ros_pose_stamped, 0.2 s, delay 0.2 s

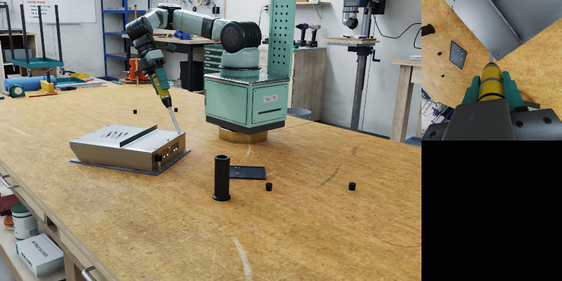R 325 -69 974, -7 50 -86, -9 -86 -50, 36. Camera 1094 1133 1217, -61 -74 -29, -77 63 1
pose: {position: {x: 0.3251, y: -0.0686, z: 0.9739}, orientation: {x: -0.964, y: 0.032, z: 0.047, w: 0.260}}
gripper: {position: 0.0356}

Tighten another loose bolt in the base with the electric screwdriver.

pose: {position: {x: 0.3230, y: -0.0478, z: 0.9886}, orientation: {x: -0.982, y: 0.033, z: 0.034, w: 0.183}}
gripper: {position: 0.0259}
